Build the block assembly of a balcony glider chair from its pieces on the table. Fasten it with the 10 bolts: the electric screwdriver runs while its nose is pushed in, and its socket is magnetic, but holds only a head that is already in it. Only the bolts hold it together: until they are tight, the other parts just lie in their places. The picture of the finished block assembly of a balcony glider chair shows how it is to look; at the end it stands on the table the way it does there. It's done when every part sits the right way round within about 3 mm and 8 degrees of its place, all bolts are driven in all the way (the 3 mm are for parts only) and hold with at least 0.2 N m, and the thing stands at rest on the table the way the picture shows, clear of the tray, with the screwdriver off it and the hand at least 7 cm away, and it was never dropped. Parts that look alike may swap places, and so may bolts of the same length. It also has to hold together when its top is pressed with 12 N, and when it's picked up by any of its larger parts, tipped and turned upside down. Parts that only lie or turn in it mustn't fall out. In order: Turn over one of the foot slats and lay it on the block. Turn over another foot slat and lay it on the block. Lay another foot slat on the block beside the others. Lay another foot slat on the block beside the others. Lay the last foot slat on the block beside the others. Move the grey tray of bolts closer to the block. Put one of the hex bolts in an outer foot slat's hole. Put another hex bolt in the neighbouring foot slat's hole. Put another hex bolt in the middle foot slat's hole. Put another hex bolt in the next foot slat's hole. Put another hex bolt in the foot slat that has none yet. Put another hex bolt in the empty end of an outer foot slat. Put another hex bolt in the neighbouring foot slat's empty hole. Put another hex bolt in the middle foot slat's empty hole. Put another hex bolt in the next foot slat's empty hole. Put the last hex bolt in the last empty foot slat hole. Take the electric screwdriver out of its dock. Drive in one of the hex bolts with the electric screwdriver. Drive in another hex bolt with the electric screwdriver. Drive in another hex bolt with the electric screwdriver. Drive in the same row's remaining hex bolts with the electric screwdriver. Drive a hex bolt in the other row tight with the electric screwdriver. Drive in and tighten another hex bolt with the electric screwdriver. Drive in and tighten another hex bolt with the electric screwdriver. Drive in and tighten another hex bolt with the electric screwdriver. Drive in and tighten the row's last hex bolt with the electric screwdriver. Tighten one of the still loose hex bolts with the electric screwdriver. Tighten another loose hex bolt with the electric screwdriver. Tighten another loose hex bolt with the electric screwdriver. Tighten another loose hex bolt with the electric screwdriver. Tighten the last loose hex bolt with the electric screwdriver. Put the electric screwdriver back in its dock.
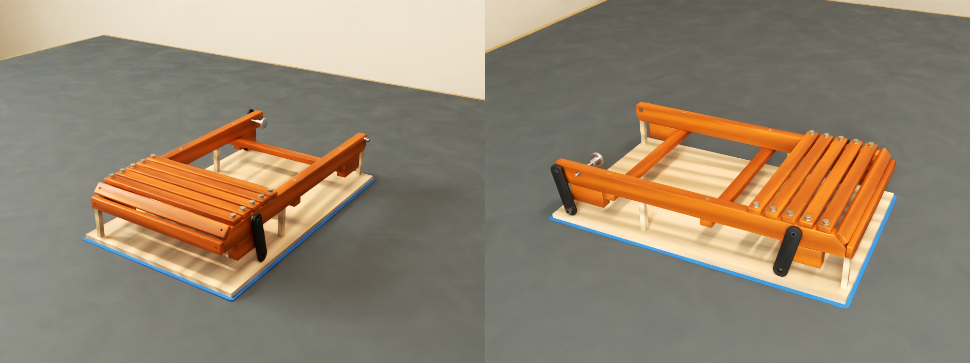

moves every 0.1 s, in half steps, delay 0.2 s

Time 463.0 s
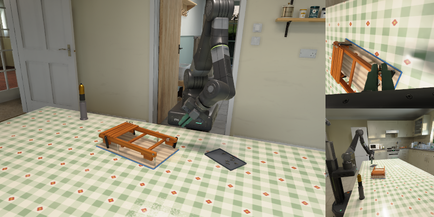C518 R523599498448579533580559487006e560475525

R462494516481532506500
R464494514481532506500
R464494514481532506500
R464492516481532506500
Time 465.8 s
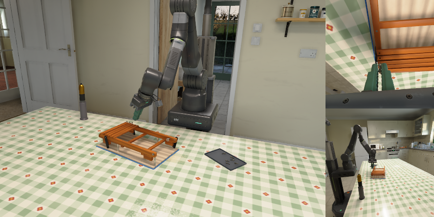C518 R470603518466591524445501416006e522472536

R502504502
hold
hold
hold
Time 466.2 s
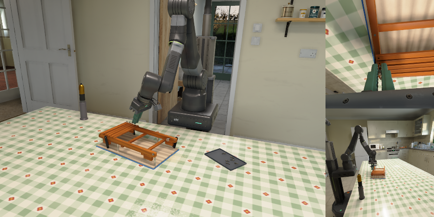C518 R470605518466591523445501417006e521472535

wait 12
R502502500
R504508500
R504508502
hold
R500500502
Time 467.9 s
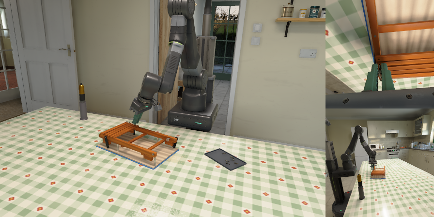C518 R470606518466591523445501417006e521473534

R498498502
R498498502
R500500502
R502502502
